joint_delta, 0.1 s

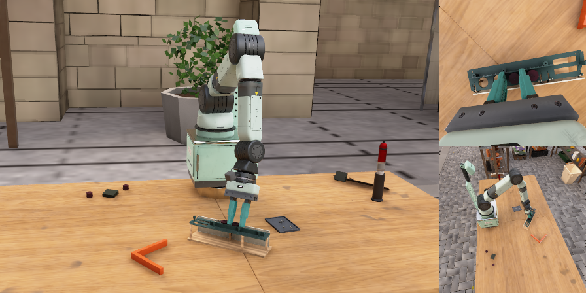R joints -7 49 -4 117 -110 13 -31, 486 -53 81, 33 -23 -92, -58 -81 0, 29. Camera 1820 -398 693, -94 20 -26, 20 98 3

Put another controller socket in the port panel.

R497502496499506497495499
